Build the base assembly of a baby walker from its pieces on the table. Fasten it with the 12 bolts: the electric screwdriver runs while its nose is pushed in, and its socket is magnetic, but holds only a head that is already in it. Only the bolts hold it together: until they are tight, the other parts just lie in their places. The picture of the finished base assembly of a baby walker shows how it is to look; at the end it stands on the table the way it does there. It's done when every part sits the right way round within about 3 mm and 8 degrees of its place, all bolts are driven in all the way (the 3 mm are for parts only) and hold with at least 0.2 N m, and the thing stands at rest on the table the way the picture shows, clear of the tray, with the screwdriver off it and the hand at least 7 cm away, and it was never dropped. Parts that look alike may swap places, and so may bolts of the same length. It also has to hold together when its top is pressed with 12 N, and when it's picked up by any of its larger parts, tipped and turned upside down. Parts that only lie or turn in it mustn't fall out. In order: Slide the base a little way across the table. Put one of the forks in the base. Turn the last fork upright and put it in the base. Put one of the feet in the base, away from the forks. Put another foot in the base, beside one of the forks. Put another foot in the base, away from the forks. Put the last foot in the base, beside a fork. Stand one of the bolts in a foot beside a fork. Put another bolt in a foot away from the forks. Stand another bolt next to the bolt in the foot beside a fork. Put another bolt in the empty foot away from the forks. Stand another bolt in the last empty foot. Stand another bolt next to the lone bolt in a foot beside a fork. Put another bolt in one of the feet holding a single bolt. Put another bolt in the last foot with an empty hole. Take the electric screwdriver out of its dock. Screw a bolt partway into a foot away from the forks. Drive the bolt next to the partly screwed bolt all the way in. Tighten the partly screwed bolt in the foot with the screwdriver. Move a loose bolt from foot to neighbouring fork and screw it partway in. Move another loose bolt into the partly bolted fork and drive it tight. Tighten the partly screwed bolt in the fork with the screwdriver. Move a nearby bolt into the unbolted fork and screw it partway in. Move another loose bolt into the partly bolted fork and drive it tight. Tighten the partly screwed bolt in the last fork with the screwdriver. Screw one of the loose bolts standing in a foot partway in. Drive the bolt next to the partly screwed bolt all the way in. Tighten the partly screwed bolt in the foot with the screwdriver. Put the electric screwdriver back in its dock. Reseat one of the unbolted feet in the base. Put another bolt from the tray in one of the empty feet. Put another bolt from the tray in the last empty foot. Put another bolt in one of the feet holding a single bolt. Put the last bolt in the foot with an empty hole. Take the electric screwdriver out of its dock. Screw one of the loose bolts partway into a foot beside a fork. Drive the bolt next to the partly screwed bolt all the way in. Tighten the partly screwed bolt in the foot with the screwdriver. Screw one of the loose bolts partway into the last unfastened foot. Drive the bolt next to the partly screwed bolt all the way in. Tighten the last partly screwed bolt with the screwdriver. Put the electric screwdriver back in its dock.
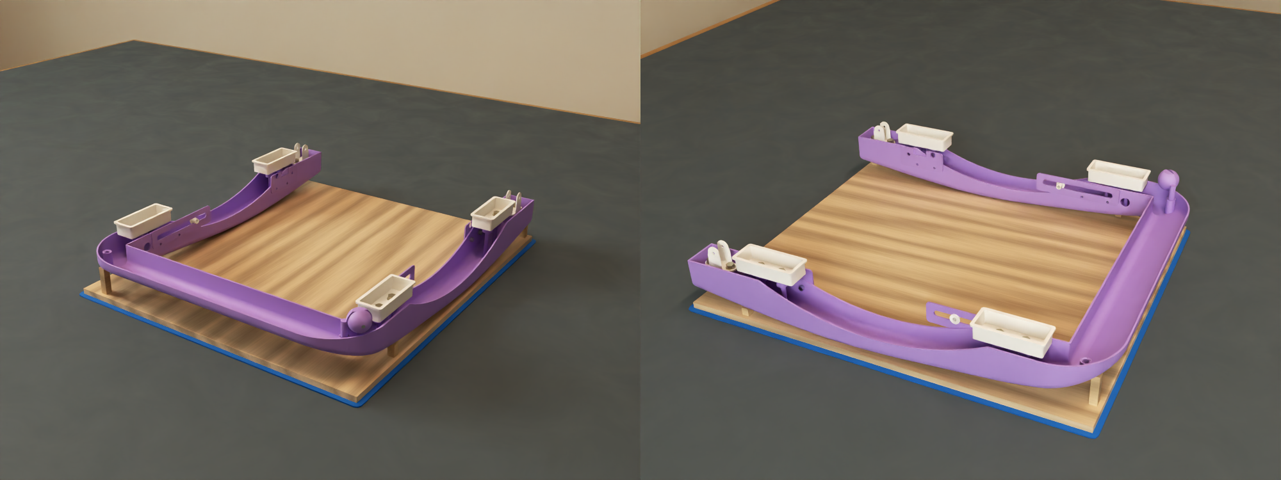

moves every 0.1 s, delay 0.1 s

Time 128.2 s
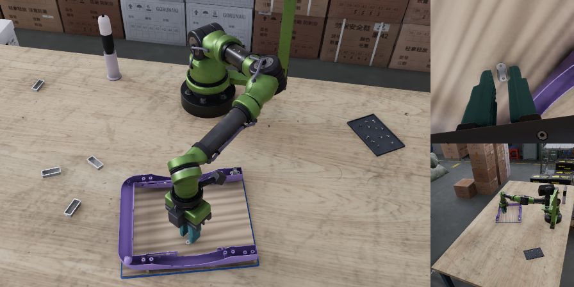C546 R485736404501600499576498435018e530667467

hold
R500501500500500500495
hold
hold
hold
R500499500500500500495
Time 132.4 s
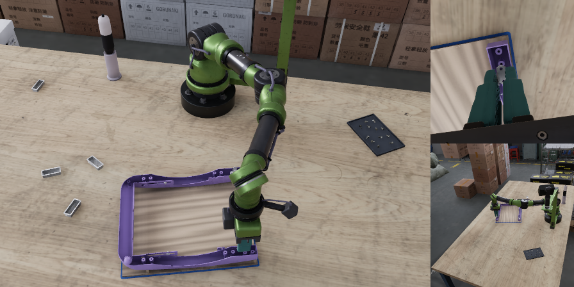C546 R515726391500600501510501400010e532675466

hold
hold
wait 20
R501500500
R504500501
R507501501500499499500
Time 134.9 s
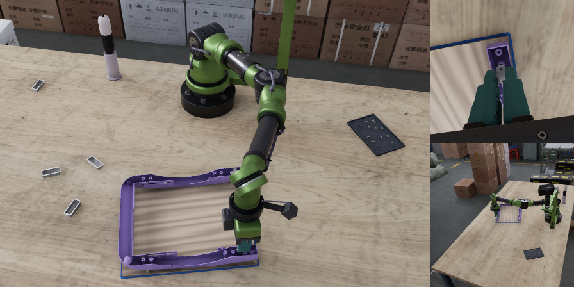C546 R515726391500600501510501400010e532675467

R508502501
R507503501
hold
R502502500
R501503500
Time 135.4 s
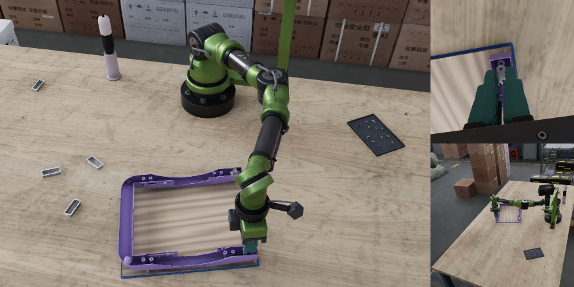C546 R518727392501600501511501401010e534676467

R501504500
R500505500
R500505500
hold
hold
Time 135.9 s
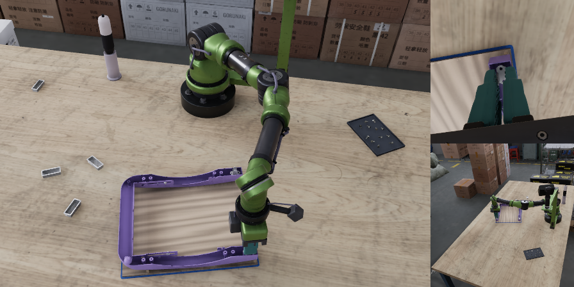C546 R518729392501600501511501401010e534677467

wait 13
R500501500499500499500
R500501500498500499500
R500501500
hold
hold
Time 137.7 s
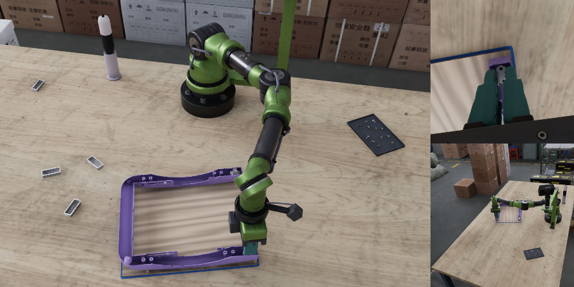C546 R518730392502600499511499401010e535677468

hold
Re500493501
R500500500500500500506
hold
hold
hold
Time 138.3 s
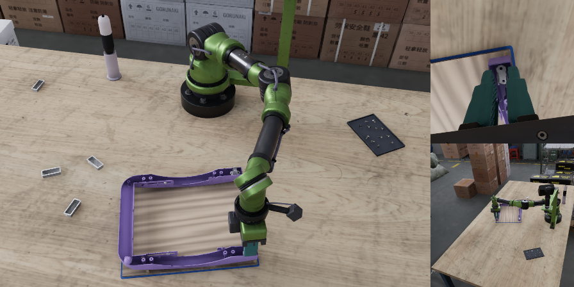C546 R518730392502600499511499401016e535675468

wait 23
R500498500
R500492500
R500486500
R500484500
R500485500
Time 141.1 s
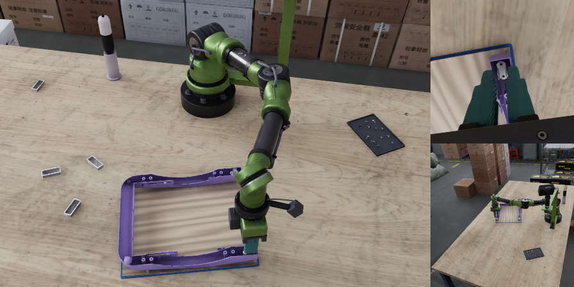C546 R518726392502600499511499401016e534673468

R500491500
hold
hold
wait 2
Re500496501
Re497487502
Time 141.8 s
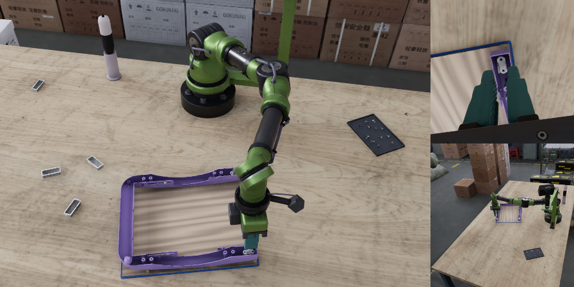C546 R518723392502600499511499401016e533671468

Re495481502
R500500500e493481502
Re491482502
Re490482501
Re489483501
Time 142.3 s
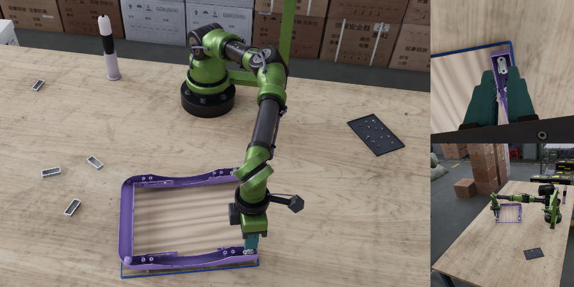C546 R518723392502600499510499401016e530662469

Re488484501
Re487485500
Re486487500
Re486488500
Re485489499
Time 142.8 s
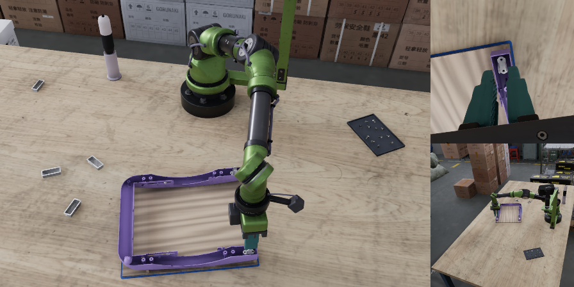C546 R518723392502600499510499401016e523654469

Re485490499
Re485492499
hold
hold
hold
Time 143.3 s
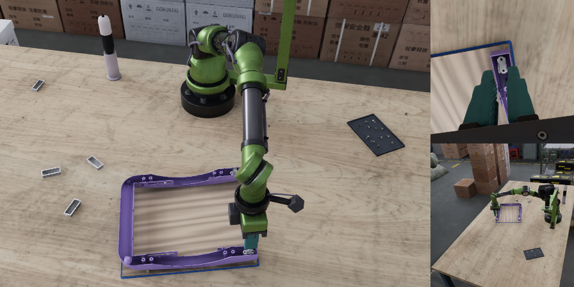C546 R518723392502600499510499401016e516650469

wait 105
R500497500
R499494500500500500540
R495487502500501500540
R489480504500501500540
R479479507500502500540
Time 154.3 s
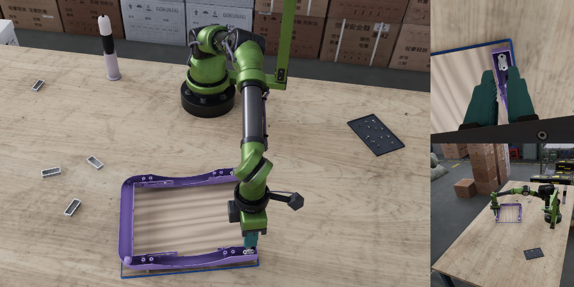C546 R517720392502600499510499400016e516649469

R470485510500504500529
R461491512500505500500
R456496513500506500500
R454499514500506500500
R453500515500506500500
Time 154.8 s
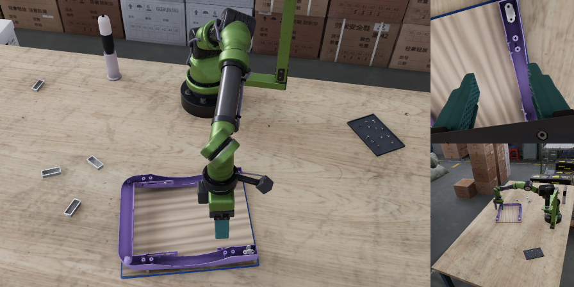C546 R500713398502600498502498400057e510639474

R453500516501506500500
R454500516501506500500
R453500515500506500500
R453499516500506500500
R453499516500506500500
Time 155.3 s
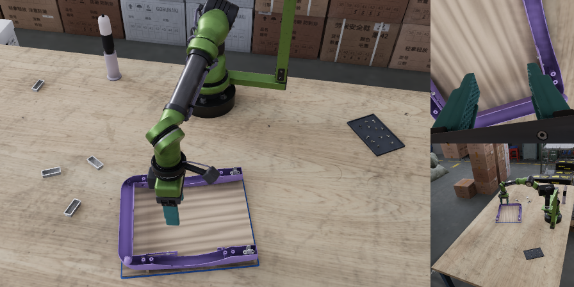C546 R475713406502600498491499400057e500634477

R454499515500506500500
R454500516501506500500
R453501516501505500500
R452504515500505500500
R453508514500506500500
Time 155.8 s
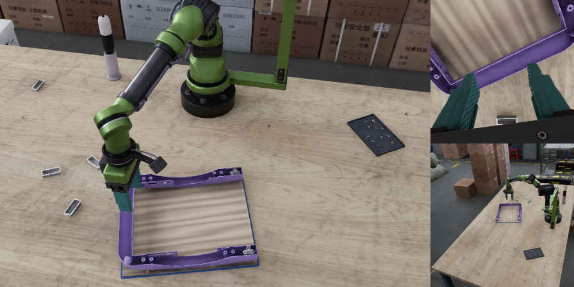C546 R449713415502600499480499402057e489633478

R454514514500506500500
R454520514500506500500
R454525515500506501500
R457529514500506501500
R464530512500505500500
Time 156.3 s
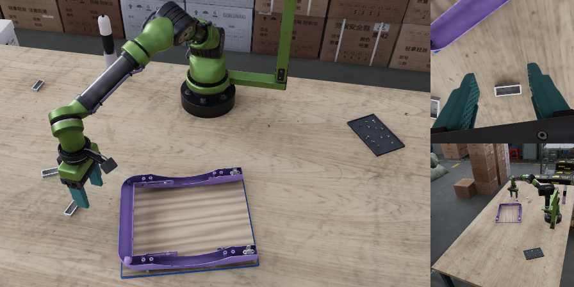C546 R424721423502600499469500405057e476639475

R472529510500504500500
R481523506
R491517502
R496510501
R500505500
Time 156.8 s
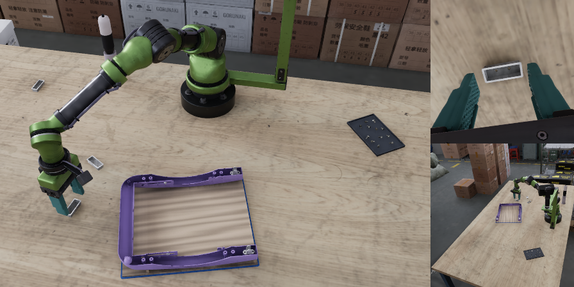C546 R410735428502600499464500407057e466648472

hold
hold
hold
hold
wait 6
R500503500
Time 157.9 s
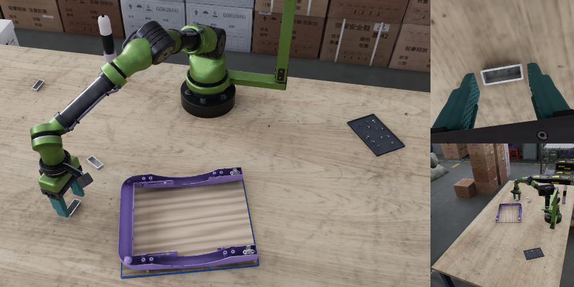C546 R410736428502600499464500407057e466648472

R500507500
R500508501
R500508501
R500505500
R500502500500500500460
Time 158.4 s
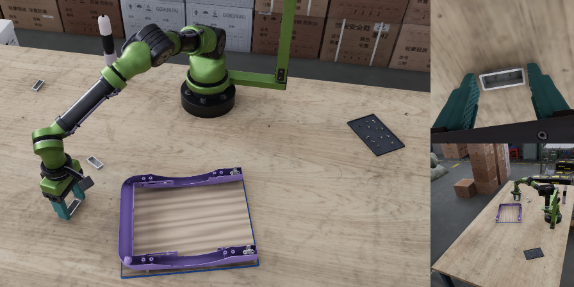C546 R411740428502600499464500407057e466650472

R499500500500500500460
R500500500500500500460
R500500500500500500490
R500500500500500500490
R500500500500500500490
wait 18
R500498500
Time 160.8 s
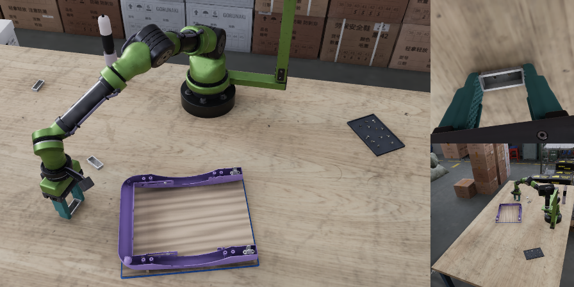C546 R410740428502600499464500407048e466650472

R500495500
R502487500500499500500
R505478501500497500500
R510470504500493500500
R516467506500489500500
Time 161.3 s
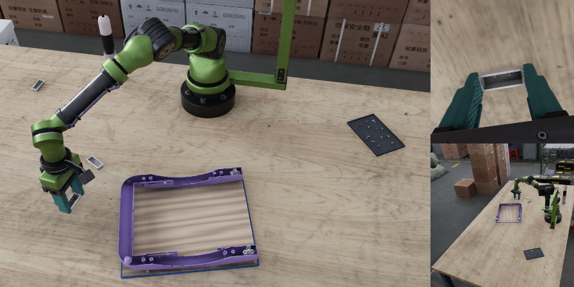C546 R412733428502600499467499406048e467647473

R521470507500485500500
R524477508500483500500
R525486510500482500500
R526494509500482500500
R526499509500482500500
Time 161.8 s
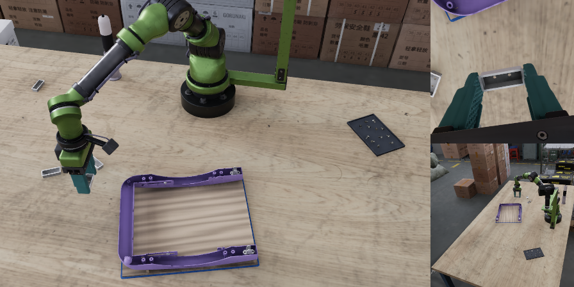C546 R424720433502600498497498400048e475633481

R526500509500482499500
R526500509499482499500
R526500509499482500500
R526500509500482500500
R526499509500482500500
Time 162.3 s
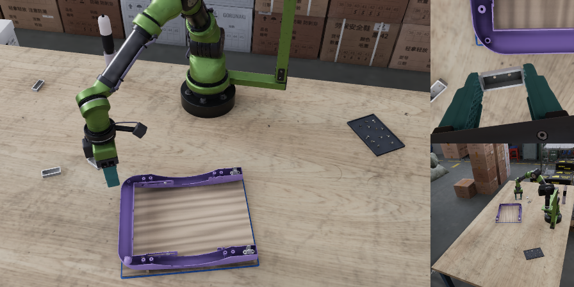C546 R438720437502600497530497405048e481625489

R526499509500482500500
R526500509500482500500
R523502508500484499500
R519505507500487499500
R513509504500491500500
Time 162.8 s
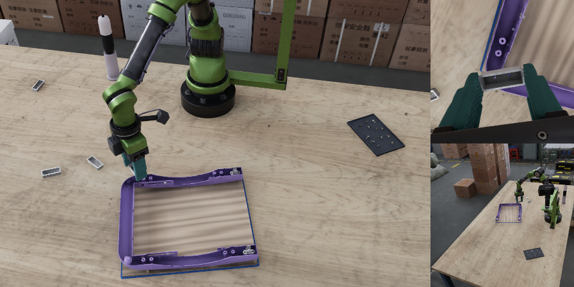C546 R452721442503600498559496419048e486620496

R508512502500494500500
R504511502
R501507501
R500503500
hold
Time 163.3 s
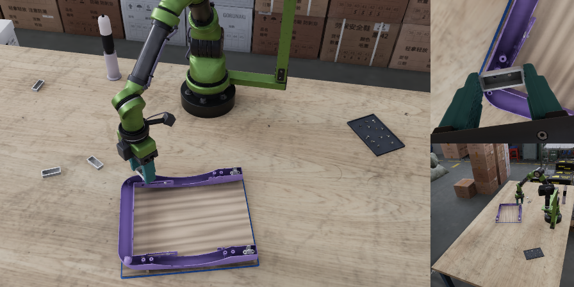C546 R455725443504600498565496424048e486620496

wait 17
R501501501
R502503502499499500500
R503506503
R503507503
R502506502
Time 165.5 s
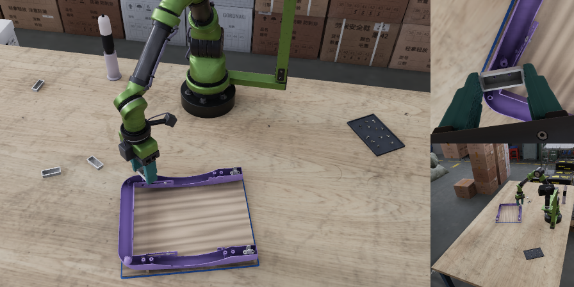C546 R456727444504600497565496425048e486620496

R501505501
hold
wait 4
R500500500500500500514
R500500500500500500506
hold
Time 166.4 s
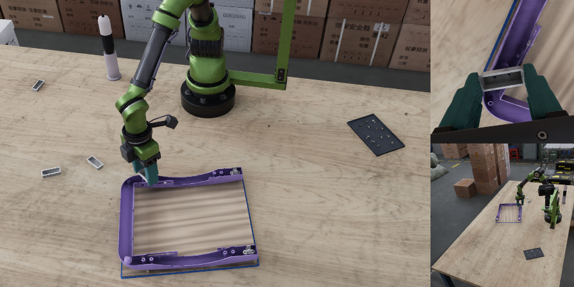C546 R456729444504600497565496424048e486620495

hold
hold
hold
hold
hold
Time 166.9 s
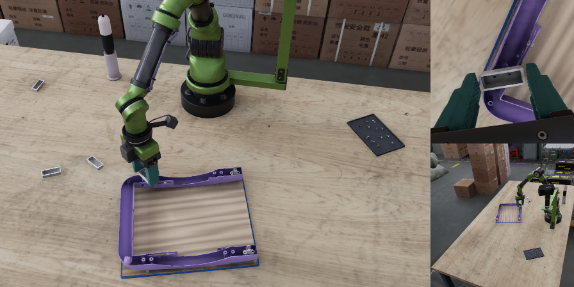C546 R456729444504600497565496424054e486620495

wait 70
R500498500
R500495500
R497490502500499500503
R491486505
R482487510500499500500
R473493516500498501500
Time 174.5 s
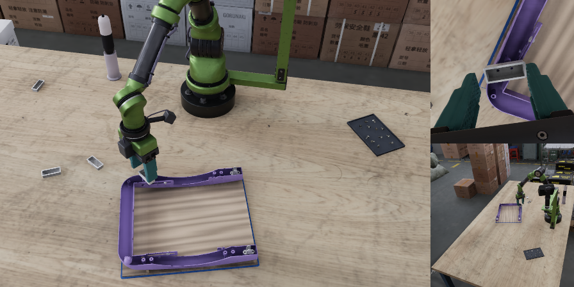C546 R454725445504600497566496425054e486619498

R464498520501497501500
R458500523501496501500
R456504524501496501500
R456509524501496501500
R459515523501497501500
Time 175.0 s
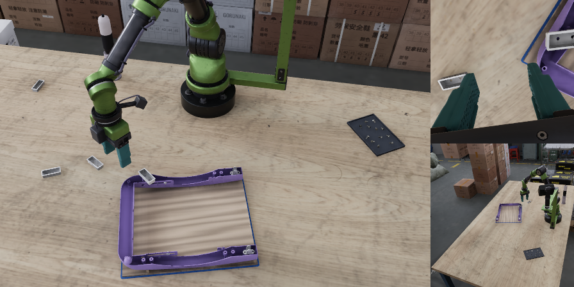C546 R435724456502600498570497429057e479619500

R465521520501497501500
R474523514
R484521508500499501500
R492515504
R498509501
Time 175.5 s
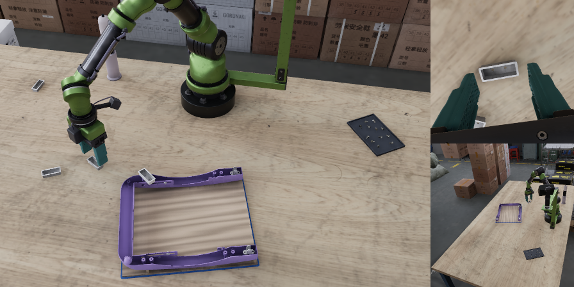C546 R418734465501600500574499432057e467625496

hold
R500501500
R500500500
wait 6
R500501500
R500504499500500501500
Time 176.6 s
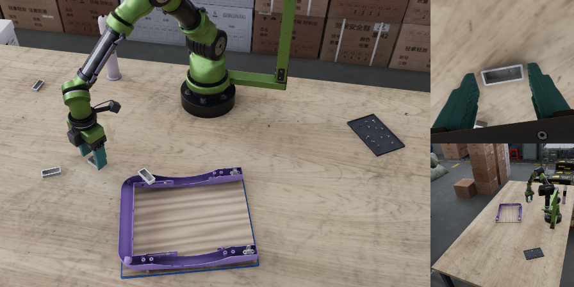C546 R418736466501600500574499432057e466626495

R501507499
R501508500
R501507500
hold
R500501500500500500460
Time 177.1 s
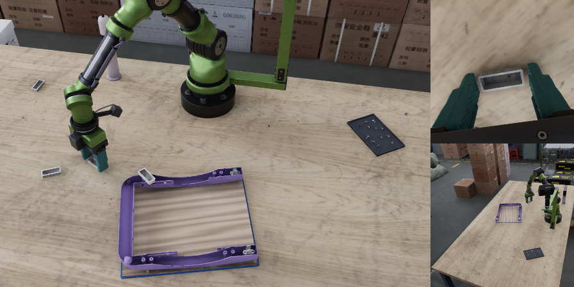C546 R418740466500600500574500432057e466627494

R500500500500500500460
R500500500500500500460
R500500500500500500460
R500500500500500500490
R500500500500500500490
R500500500500500500490
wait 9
Re496499505
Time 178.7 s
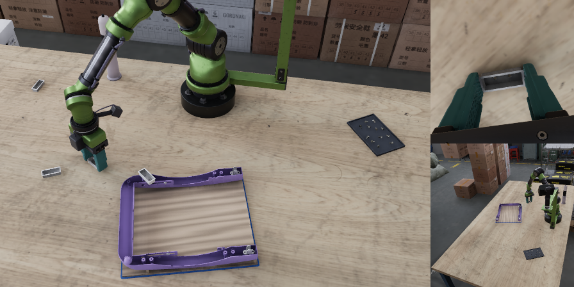C546 R418740466500600500574500432049e466627493

hold
hold
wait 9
R500498500
R501493500
R505484499500502500500
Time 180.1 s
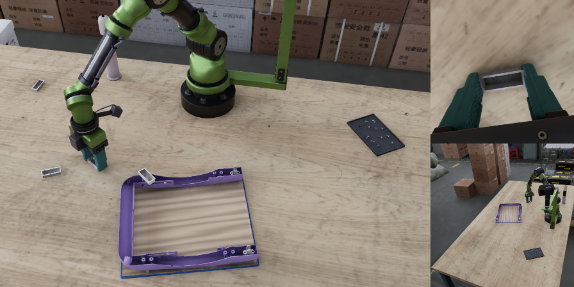C546 R418740466500600500574500432049e465627495

R511475497500504500500
R519468493500508500500
R528466491501513500500
R535469490501516500500
R539475489500518499500
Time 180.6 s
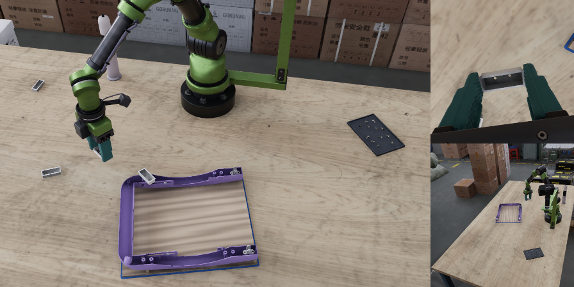C546 R426726463500600500565500424048e475620500

R541485489500518499500
R541493489500519499500
R542497490500519499500
R542498491500519499500
R542499491500519499500
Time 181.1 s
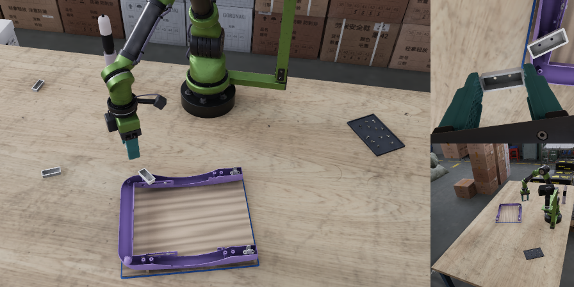C546 R448718457500600500535500406049e487615507

R542500492500519499500
R542501493500519499500
R542501493500519499500
R542500493500519499500
R542500494500518500500
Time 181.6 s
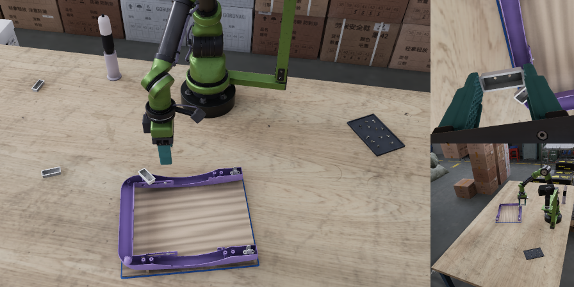C546 R471718453501600500500500400049e493613510

R542500495500518500500
R541501496500518499500
R537506497499517499500
R531511498499514500500
R521514499500509500500
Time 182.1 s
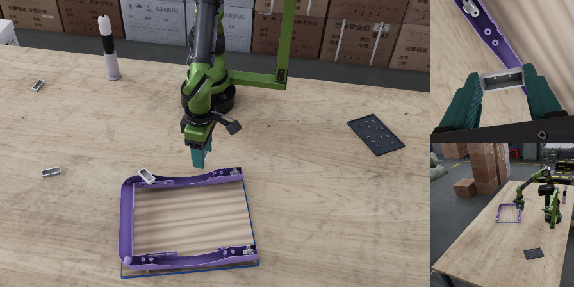C546 R493719450501600499468500405049e499613511

R512515500500505499500
R505512501
R501507500500501500500
hold
hold
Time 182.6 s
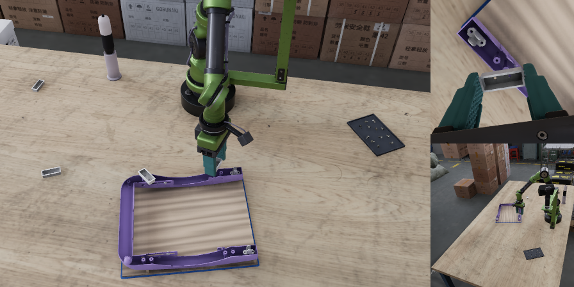C546 R500726450502600499458500409049e502615507

hold
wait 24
R501501500
R503503499
R504505499500499500500
R504507498500499501500
